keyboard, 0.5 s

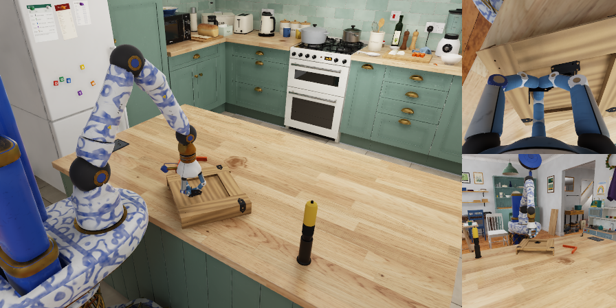R -158 781 1085, 0 100 1, 39 -1 92, 0, tips 0 -8 132, 6 3 133, -8 4 132. Base. Camera 868, 0 49 87, 100 0 0

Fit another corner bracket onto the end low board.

> d39 r2 s56 q11
